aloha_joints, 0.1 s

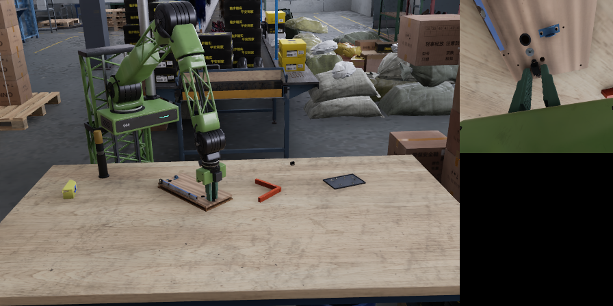R joints 2 54 105 -1 21 -9, 849 -21 25, -1 -1 -100, -14 99 -1, 18. Torso joints 698. Base. Camera 2208 -872 845, -77 53 -37, 58 81 -3
[0.027, 0.951, 1.834, -0.013, 0.363, -0.150, 0.17, 0.698, 0.000, 0.000, 0.000]

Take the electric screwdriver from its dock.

[0.027, 0.936, 1.834, -0.012, 0.378, -0.151, 0.17, 0.698, 0.000, 0.000, 0.000]
